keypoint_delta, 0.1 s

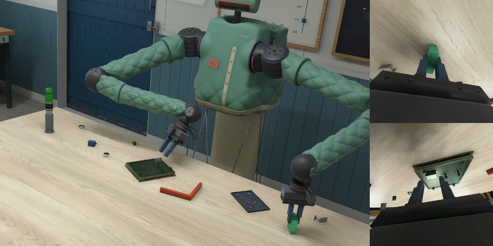R -14 834 1848, -50 82 -27, 49 1 -87, 39. L 468 853 1403, 0 100 0, -100 0 1, 19. Base. Camera 898, 3 35 94, 100 -9 0

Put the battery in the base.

R501497499 L500491500506499501491500501 B500500500
